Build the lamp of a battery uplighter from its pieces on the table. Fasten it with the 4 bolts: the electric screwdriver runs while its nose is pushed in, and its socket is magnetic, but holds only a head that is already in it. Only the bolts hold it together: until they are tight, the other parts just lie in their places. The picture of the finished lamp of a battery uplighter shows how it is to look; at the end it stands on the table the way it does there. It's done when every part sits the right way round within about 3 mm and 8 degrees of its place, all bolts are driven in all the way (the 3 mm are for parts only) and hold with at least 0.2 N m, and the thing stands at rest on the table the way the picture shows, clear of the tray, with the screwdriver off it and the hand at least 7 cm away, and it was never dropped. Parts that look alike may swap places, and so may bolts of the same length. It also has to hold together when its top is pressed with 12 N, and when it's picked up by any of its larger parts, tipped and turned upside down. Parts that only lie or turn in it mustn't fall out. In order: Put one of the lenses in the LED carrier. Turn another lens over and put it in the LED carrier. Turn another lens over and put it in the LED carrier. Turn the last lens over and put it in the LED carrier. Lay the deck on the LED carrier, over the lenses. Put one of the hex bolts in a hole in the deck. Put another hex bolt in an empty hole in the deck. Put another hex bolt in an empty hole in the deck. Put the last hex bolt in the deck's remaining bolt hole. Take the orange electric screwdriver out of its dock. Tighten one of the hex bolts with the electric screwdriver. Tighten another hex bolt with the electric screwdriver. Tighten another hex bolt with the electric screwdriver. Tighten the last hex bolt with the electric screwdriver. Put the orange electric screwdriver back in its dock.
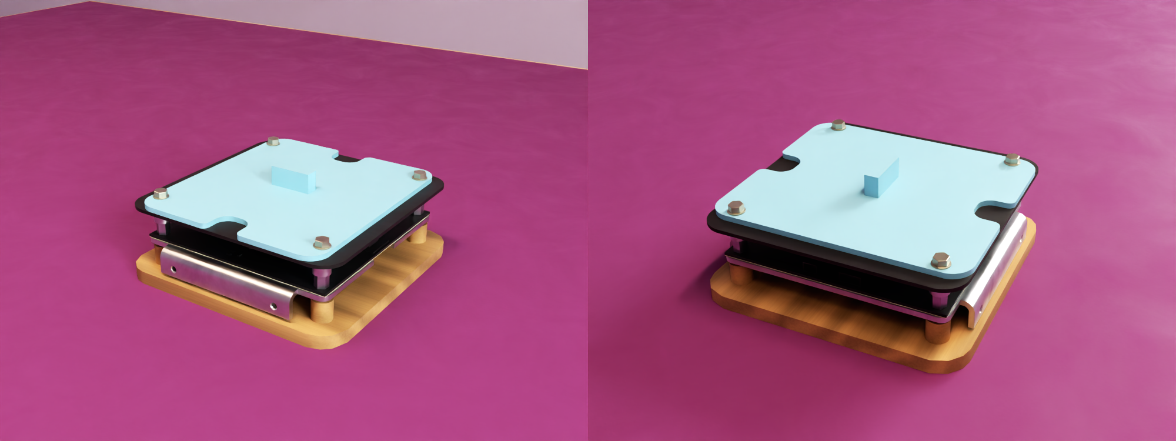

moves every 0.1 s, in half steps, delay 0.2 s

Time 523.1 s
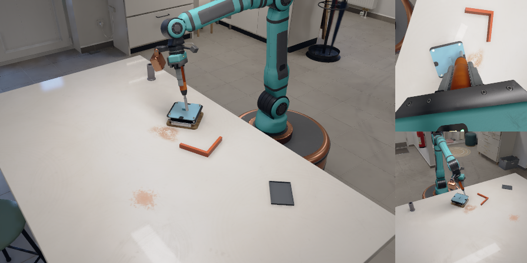C534 R484682608511597479476483405031

R451496498526500518500
R459502498523500515500
R470506499518500511500
R482506500
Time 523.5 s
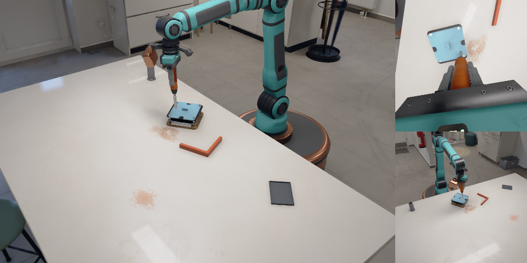C534 R475683607501600496477496403031

R493504501504500505500
R498500501501500502500
hold
hold
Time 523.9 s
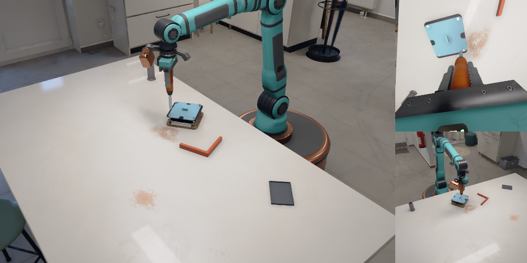C534 R473684607499600499477499403031

R501496504
hold
hold
hold
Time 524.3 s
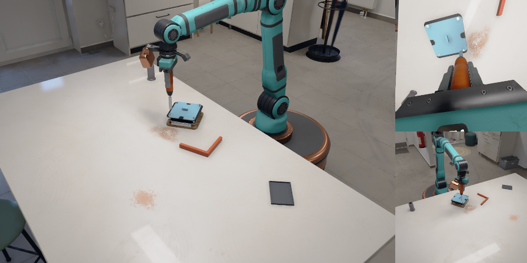C534 R473684607499600499477499403031

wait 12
R502498499
R499500496
R499502493
R496504493
R498504494
